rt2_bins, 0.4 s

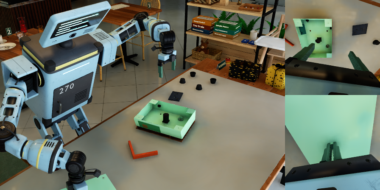R 530 -350 31, -3 -9 -100, 95 -31 0, 8. L 399 446 296, 0 0 -100, 0 100 0, 110. Base. Camera 1343 -805 1060, -58 64 -51, 75 66 -4

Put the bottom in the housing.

0 129 128 146 128 128 128 254 128 128 128 128 128 128 0 128 128 128
